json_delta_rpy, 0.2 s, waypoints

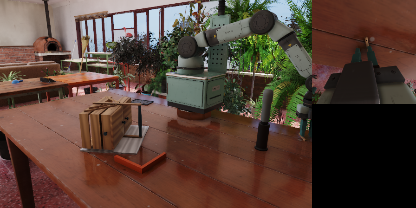R -54 544 782, 0 0 -100, 44 -90 0, 22. Camera 1039 683 1165, -70 -66 -27, -68 73 -1

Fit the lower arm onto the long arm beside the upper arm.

{"arm": {"position": {"x": 4.9, "y": -10.0, "z": 1.0}, "rotation": {"roll": 0.1, "pitch": 0.0, "yaw": 0.4}}}
